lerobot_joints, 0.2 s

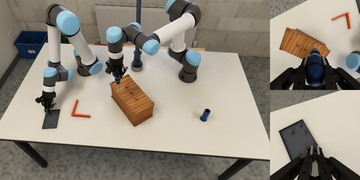R joints -43 15 148 192 79 -18, 494 -586 44, 49 -20 -85, -38 -93 0, 7. L joints 44 14 74 90 90 21, 404 -90 345, 1 -1 -100, -38 -93 0, 34. Camera 1195 72 1197, -62 -5 -78, -8 100 0
{"right_j1.pos": -43.5, "right_j2.pos": 14.5, "right_j3.pos": 148.2, "right_j4.pos": 192.3, "right_j5.pos": 79.2, "right_j6.pos": -18.2, "right_grip.pos": 9, "left_j1.pos": 43.6, "left_j2.pos": 14.5, "left_j3.pos": 74.3, "left_j4.pos": 89.5, "left_j5.pos": 90.3, "left_j6.pos": 21.3, "left_grip.pos": 39}

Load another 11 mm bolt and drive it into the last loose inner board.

{"right_j1.pos": -43.4, "right_j2.pos": 15.3, "right_j3.pos": 148.2, "right_j4.pos": 193.2, "right_j5.pos": 79.5, "right_j6.pos": -17.7, "right_grip.pos": 10, "left_j1.pos": 43.7, "left_j2.pos": 14.2, "left_j3.pos": 75.6, "left_j4.pos": 90.6, "left_j5.pos": 90.3, "left_j6.pos": 21.4, "left_grip.pos": 28}
